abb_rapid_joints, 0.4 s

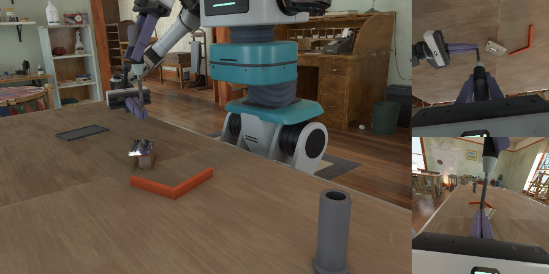R joints 27 50 -55 101 -42 37 -95, 428 -32 100, 17 97 -17, 98 -18 0, 2. L joints 103 11 -85 111 74 -97 99, 441 -20 261, 50 -1 -87, 0 100 0, 34. Torso joints 336. Base. Camera 829 835 323, -55 -78 -30, -81 59 -5
T_ROB_R: MoveAbsJ [26.6,49.6,-55.0,100.5,-41.7,36.9,-94.8], vmax, fine, tool0;
T_ROB_R: g_MoveTo 1.6;
T_ROB_L: MoveAbsJ [102.7,10.7,-85.3,111.0,74.4,-96.9,98.6], vmax, fine, tool0;
T_ROB_L: g_MoveTo 34.2;
Set_torso [336.0];
Set_base [0.0,0.0,0.0];

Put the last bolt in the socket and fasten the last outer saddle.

T_ROB_R: MoveAbsJ [26.5,49.6,-54.7,100.6,-41.4,37.0,-95.0], vmax, fine, tool0;
T_ROB_R: g_MoveTo 0.0;
T_ROB_L: MoveAbsJ [102.2,10.5,-85.9,111.5,73.7,-96.8,99.3], vmax, fine, tool0;
T_ROB_L: g_MoveTo 0.0;
Set_base [-0.1,0.0,0.0];
